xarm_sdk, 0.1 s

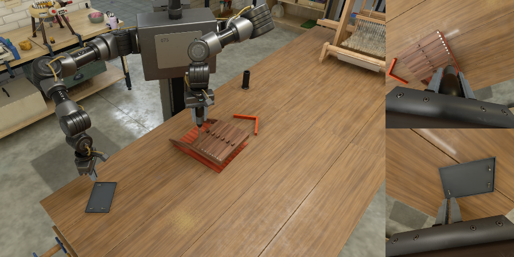R 535 -433 65, 0 1 -100, 99 -16 0, 7. L 470 27 250, 0 0 -100, 0 -100 0, 35. Base. Camera 1377 -139 1008, -74 11 -66, 17 98 -3
right.set_servo_cartesian([534.6, -433.4, 64.7, -179.8, -0.8, 81.0])
right.set_gripper_position(51)
left.set_servo_cartesian([469.7, 27.2, 250.2, -179.8, 0.1, 0.0])
left.set_gripper_position(268)
base.move(0.0, 0.0, 0.0)

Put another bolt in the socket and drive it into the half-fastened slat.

right.set_servo_cartesian([534.7, -433.5, 52.4, -180.0, -0.3, 81.2])
right.set_gripper_position(64)
left.set_servo_cartesian([469.4, 27.3, 251.3, -179.8, 0.1, 0.0])
left.set_gripper_position(190)
base.move(0.1, 0.0, 0.0)
